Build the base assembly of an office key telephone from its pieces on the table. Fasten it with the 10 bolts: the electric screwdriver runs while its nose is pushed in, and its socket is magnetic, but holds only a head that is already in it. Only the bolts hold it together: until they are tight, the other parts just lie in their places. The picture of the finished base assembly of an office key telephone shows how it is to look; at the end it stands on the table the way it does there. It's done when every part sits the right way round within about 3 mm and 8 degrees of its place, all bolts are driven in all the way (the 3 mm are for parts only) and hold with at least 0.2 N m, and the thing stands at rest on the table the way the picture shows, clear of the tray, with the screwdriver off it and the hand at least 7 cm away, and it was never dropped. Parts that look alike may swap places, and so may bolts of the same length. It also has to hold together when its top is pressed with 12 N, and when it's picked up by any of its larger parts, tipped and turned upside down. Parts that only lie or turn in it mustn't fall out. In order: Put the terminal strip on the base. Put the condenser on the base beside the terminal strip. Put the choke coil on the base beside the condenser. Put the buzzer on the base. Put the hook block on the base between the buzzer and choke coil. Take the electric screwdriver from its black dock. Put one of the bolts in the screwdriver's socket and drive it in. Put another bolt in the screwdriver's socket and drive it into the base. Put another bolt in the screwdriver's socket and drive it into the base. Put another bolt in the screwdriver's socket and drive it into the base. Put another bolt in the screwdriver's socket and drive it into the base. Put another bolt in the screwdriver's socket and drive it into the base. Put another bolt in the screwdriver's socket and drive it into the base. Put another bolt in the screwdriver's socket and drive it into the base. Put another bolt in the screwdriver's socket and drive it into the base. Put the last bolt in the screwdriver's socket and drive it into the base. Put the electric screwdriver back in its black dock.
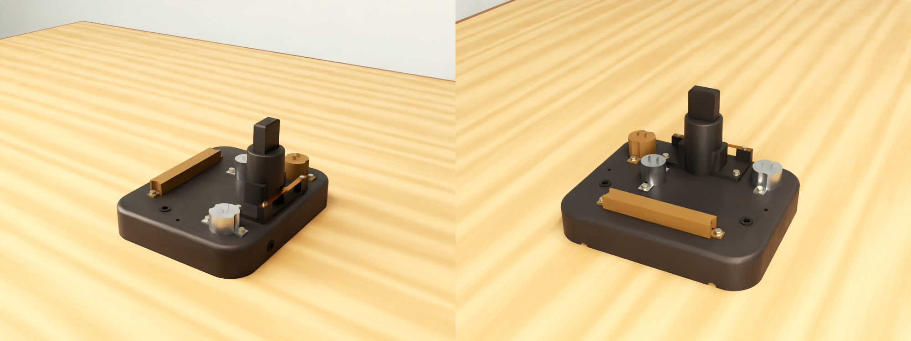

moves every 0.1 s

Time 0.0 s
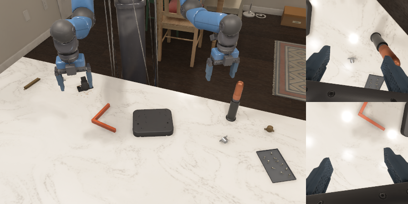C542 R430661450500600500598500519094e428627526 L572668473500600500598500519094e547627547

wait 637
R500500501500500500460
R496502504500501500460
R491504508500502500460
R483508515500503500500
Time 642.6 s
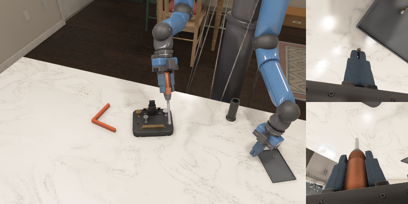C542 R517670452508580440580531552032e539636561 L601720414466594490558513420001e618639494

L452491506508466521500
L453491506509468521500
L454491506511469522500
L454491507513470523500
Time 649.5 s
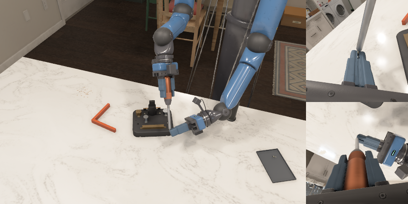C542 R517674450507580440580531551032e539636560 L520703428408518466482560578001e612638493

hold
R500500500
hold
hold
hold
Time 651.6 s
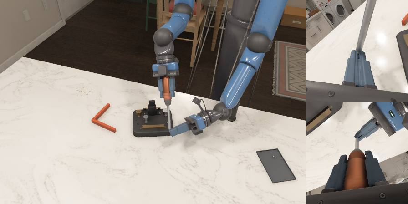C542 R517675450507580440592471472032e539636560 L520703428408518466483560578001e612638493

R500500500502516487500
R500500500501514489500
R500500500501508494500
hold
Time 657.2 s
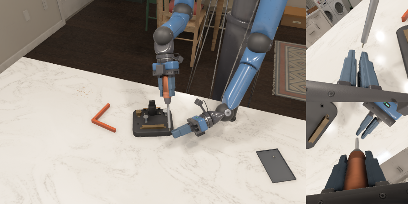C542 R517673451507582443582462456032e539636560 L523705427408521466485559579010e612638493

R499499503513500502500 L531509495505500489503
R499504501519500503500 L539508495507499486503
R499506499522500503500 L544507495508498484503
R499508499523500503500 L545506495508498483495
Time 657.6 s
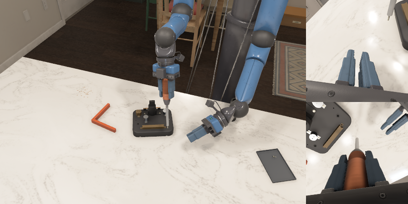C542 R516676451504595469583480448032e536632548 L541708424416544468496553585013e618639502

R499509499523500503500 L547506495509498482500
R499509500521500503500 L550506495509498481500
R499509500516500502500 L553508495509497480500
R500510501510500502500 L555509494509497479500
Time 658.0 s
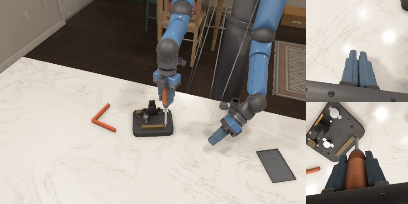C542 R516680451501600495583497444032e534623532 L560711422431567472505543590005e620639509

R500508501505500501500 L555507495509497479500
R500505501 L556506496509497480500
L556506497508497480500
L555506497508497479500
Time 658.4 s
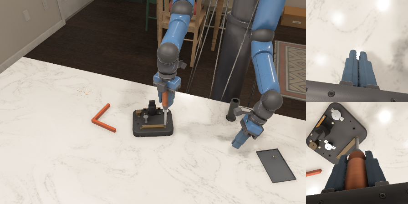C542 R516683451500600500583500444032e534621529 L585714420455587479511528595005e618639508

R500499500 L554505496509497479500
L553504494508497479500
L553503494508497479500
L553503495508498480500
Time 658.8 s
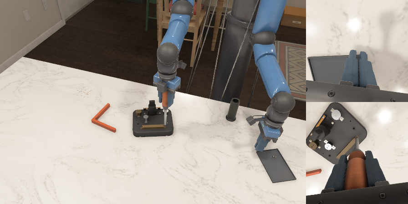C542 R516683451500600500583500444032e534621529 L612716417489599490512512599005e618639502

L550504496507498481500
L544505497506498482500
L534508497505498486500
L524510497503499490500
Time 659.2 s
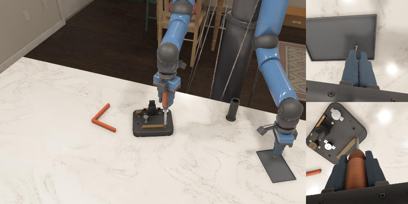C542 R516683451500600500583500444032e534621529 L629719416512599498509501600005e618639494

L513509498502500494500
L504507500501500498500
L499504500
hold
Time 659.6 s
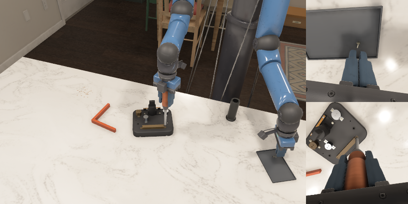C542 R516683451500600500583500444032e534621529 L631722415516599499509500600005e618639492

hold
hold
hold
hold
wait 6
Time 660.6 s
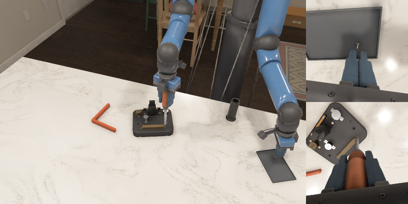C542 R516683451500600500583500444032e534621529 L631722415516599499509500600005e618639492

hold
hold
hold
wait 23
R501500501 L501501500
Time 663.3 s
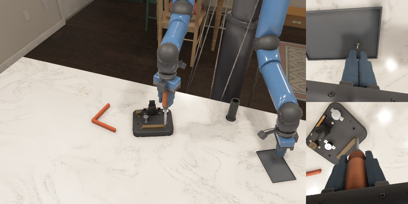C542 R516683451500600500583500444032e534621529 L631722415516599499509500600005e618639492

R501502501 L500503500
R500503501 L500505500
R500502501 L500507501
R500501500 L501506501
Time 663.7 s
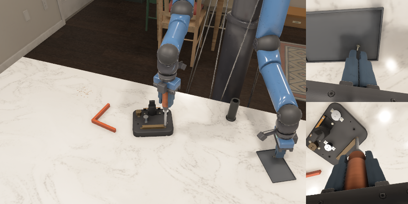C542 R516684452500600500583500444032e534622530 L631724415516599499509500600005e618638491

R500501500 L500504500
R501500500 L500504500
R502500500 L500504500
R502499501 L500503499
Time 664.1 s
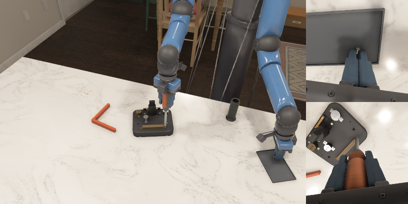C542 R516685452500600500583500444032e534622529 L631726415516599499509500600005e618638490

R500499502 L501501499
hold
R498499500 L501501501
hold
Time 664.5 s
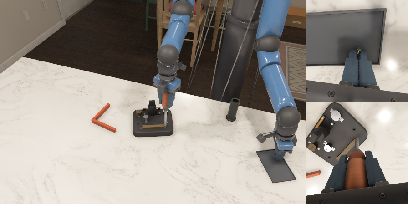C542 R516685452500600499583500444032e534622530 L631727415516599498509500600005e618638490

R499499499
R501499498
R502499498
R502499500
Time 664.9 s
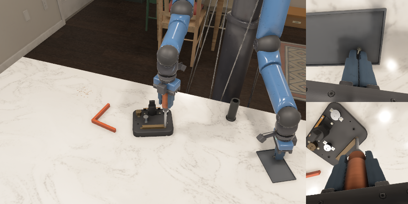C542 R516686451500600500583500444032e534621529 L631727415515599498509500600005e618638490

R501500501
hold
hold
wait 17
L500499501
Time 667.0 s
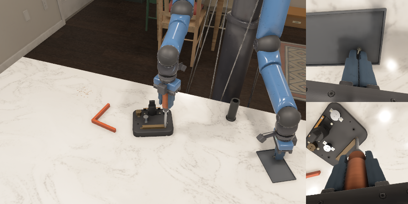C542 R516686452500600500583500444032e534621529 L631727415515599498509500600005e618638490

L500497501
L500497500
L500498500
hold
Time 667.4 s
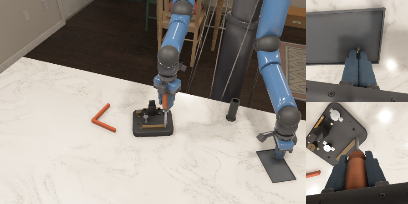C542 R516686451500600500583500444032e534621529 L631726415516599499509500600005e618638490

L500500500
L500501500
L500502500
L500502500
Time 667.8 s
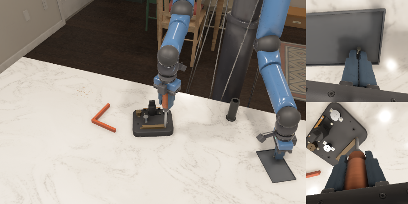C542 R516686451500600500583500444032e534621529 L631726415516599499509500600005e618638490

L500502500
hold
hold
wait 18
L500502501500500500494
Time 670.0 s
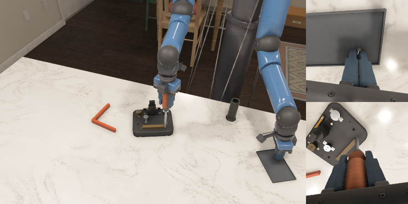C542 R516686452500600500583500444032e534621529 L631727415516599499509500600005e618638490

R500501500
R500503500
R501504500
R501505500
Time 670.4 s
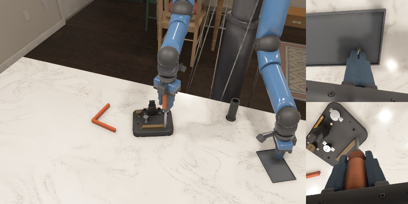C542 R516687452500600500583500444032e534621529 L631727415516599498509500600001e618638490

R501505500
R500505500
hold
hold
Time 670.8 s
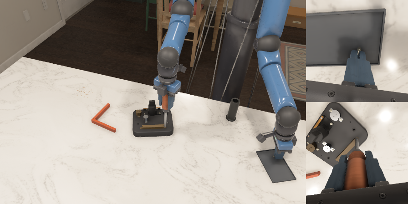C542 R516687452500600500583500444032e534621529 L631727415516599498509500600001e618638490

R500504500
L500501500
L499499500
L498497501
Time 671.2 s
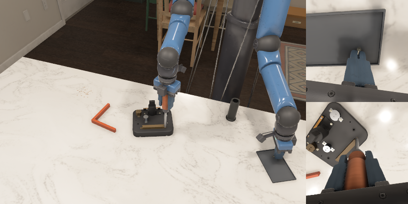C542 R516688451500600500583500444032e534621528 L631726415516599498509500600001e618638490

L493493503500501502500
R500504500 L486491506500502504500
L475491511500504508500
L465493514500505512500
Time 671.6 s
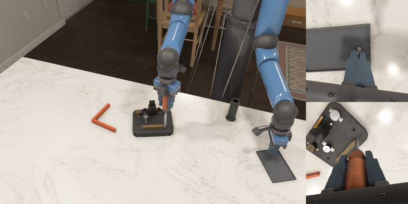C542 R516688451500600500583500444032e534621528 L625723418509600498513501599001e618639495

L458496516500506514500
R500504500 L453497517499507515500
L450498519498507516500
R501504500 L448499521498507517500
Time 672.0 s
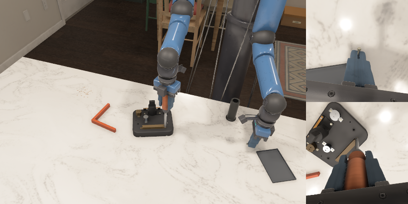C542 R516688451500600500583500444032e534621528 L602721427484599497523507597001e618639504

L449497521498508517500
R500504500 L451495520497507517500
L451495519497507517500
R500504500 L449494518497507516500
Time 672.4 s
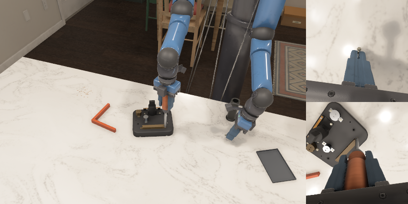C542 R516688451500600500583500444032e534621528 L581719436461592496530517594001e620638511

L449494518496507516500
R500504500 L450493518495506517500
L451493519495506517500
L451494519495506517500
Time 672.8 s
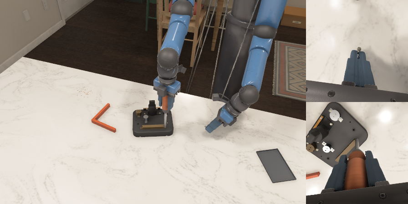C542 R516688451500600500583500444032e534621528 L562717444442582495533529590001e623638515

R500504500 L452494519495506517500
L453493518494505516500
L453494519494505516500
R500504500 L452494520494505516500
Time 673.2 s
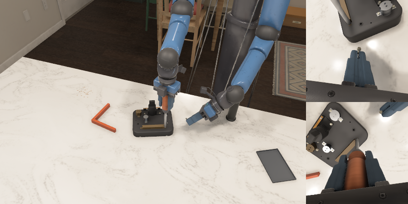C542 R516688451500600500583500444032e534621528 L541714453424565494532545584001e626638513

L453494520493504516500
L454493520493504516500
L462497516495503513500
L472501511496502510500
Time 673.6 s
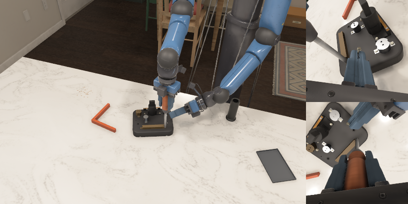C542 R516688451500600500583500444032e534621528 L520712462411544494524559577001e624639506

L483507506497502506500
R500504499 L492510502
L496511500
L498510500500500500500
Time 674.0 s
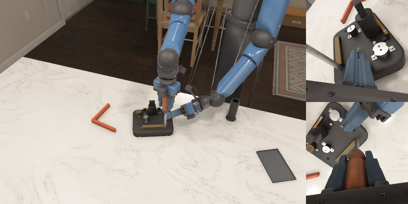C542 R516689451500600501583500444032e534620528 L517716463409541494523562575001e619639502

L499508500
L499506500
hold
hold
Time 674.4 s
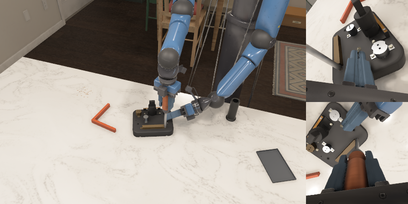C542 R516688451499600500583501444032e534620528 L517716463408540494522562575001e618639501

hold
hold
hold
hold
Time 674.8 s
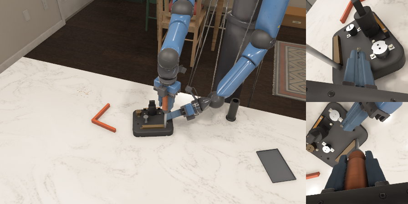C542 R516688451499600500583501444032e534621528 L517716463408540494522562575001e618639501

L499505499
hold
hold
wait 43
R500501499
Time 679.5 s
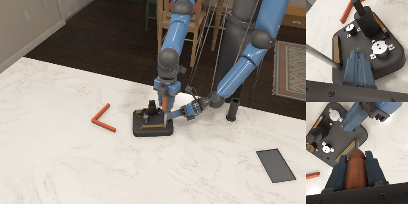C542 R516688451499600500583501444032e534621528 L517716463408540494522562575001e618639501

R500499499
R500497499
R500494499
R500490500
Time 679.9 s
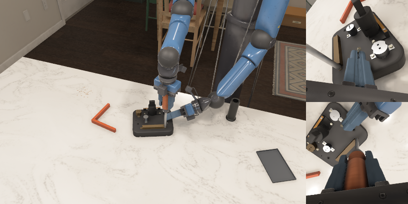C542 R516687451499600500583500444032e534621529 L517716463408540494522562575001e618639501

R499489501 L499504499
R498491501 L499501499
R498491500498500500500 L499497498500499499500
R499487499493500499500 L500491495500498500500
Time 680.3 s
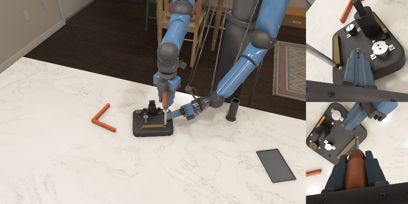C542 R516683452500600498583499444032e534622530 L517716463409541494522562575001e619639501

R500482500488500498500 L501485489500497501500
R500479501482500497500 L503483479500493503500
R501477501476500497500 L503482467500489504500
R501479501474501497500 L503484457501487506500
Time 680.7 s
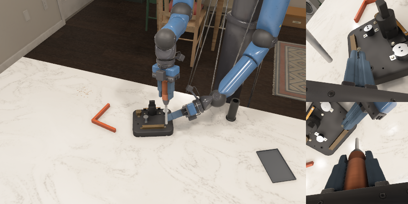C542 R516674451504596472583481447032e536630544 L517709453408537485513562577001e620639503

R499483502475500496500 L503486450501485508500
R499490501479500497500 L504489452501486508500
R499496500484500498500 L504491459501488508500
R499500500490500499500 L504493471501491506500
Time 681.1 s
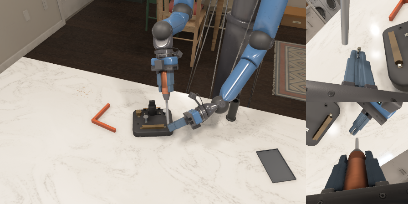C542 R516669452507582443581462456032e538636559 L519704433409527468490561579001e615639498

R500502499 L504495481500494504500
L502497491
L501498498500499501500
L500499500
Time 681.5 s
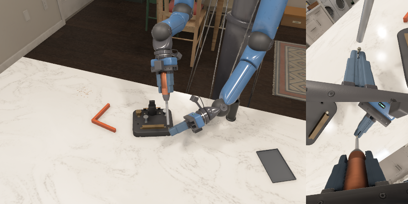C542 R516670452507580440581461457032e539636561 L519703428410523463483560578001e614639496

hold
R500499501499500500500
hold
hold
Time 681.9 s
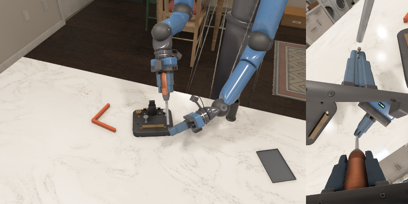C542 R515670452507580440581460457032e539636561 L519703428410523463483560578001e614639496

R500499500
hold
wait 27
R501501500
R501503499
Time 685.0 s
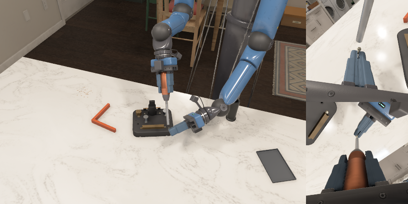C542 R516670452507580440581460457032e539636561 L519703428410523463483560578001e614639496

R502504499
R503505498
R502504499
R501502499
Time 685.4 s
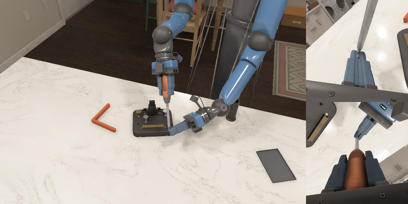C542 R516673451507580440581460457032e539636561 L519703428410523463483560578001e614639496

R500501498
R500501498
R501501499
R502501500
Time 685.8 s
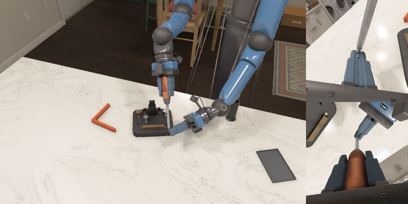C542 R516673450507580440581461457032e539636560 L519703428410523462483560578001e614639496

R502501501
R500500502
R499500501
R498499500
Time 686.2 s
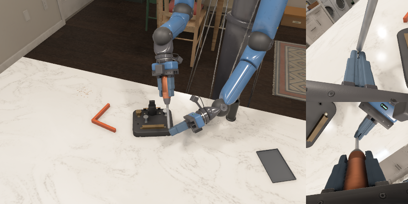C542 R516674450507579440581460458032e539636561 L519703428410523463483560578001e614639496

R499499499
R501499498
hold
R502499500
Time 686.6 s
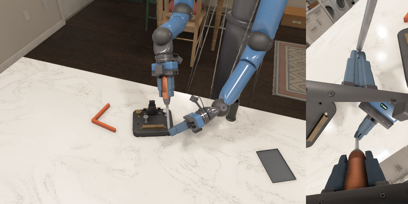C542 R516674450507580440581461457032e539636560 L519703428410523462483560578001e614639496

R501500501
hold
L500499501
hold
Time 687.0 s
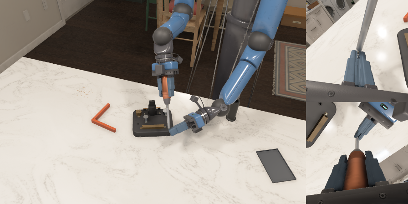C542 R516674450507580440581460457032e539636560 L519703428410523463483560578001e614639496

hold
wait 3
R500500499500495503500
R500501499499488509500
R500501499498484512500
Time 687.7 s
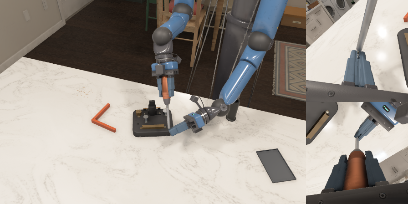C542 R516674450507580440587465465032e539636560 L519703428410524462483560578001e614639496

R500500499498484512500
R500500499498484512500
R501500500498483513500
R501500500498483513500
